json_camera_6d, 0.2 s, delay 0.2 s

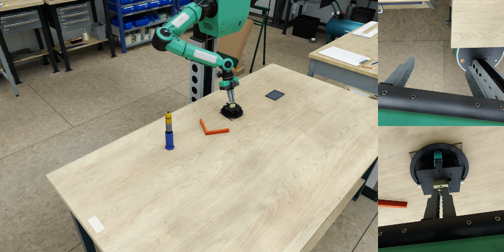R 247 -150 1691, 21 93 31, 80 -34 50, 6. L 773 -812 2067, -1 81 58, -85 30 -43, 92. Base. Camera 960, 0 -81 -59
{"right": {"position": [0.247, -0.150, 1.691], "rotation": [-0.565, -0.140, 0.813, 0.798, -0.343, 0.496], "gripper": 0.006}, "left": {"position": [0.773, -0.812, 2.067], "rotation": [0.526, 0.500, -0.688, -0.850, 0.303, -0.431], "gripper": 0.092}, "base": [0.000, 0.000, 0.000]}

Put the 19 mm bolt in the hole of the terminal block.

{"right": {"position": [0.247, -0.147, 1.693], "rotation": [-0.565, -0.140, 0.813, 0.798, -0.343, 0.495], "gripper": 0.004}, "left": {"position": [0.773, -0.812, 2.067], "rotation": [0.526, 0.501, -0.687, -0.850, 0.303, -0.431], "gripper": 0.092}, "base": [0.000, 0.000, 0.000]}
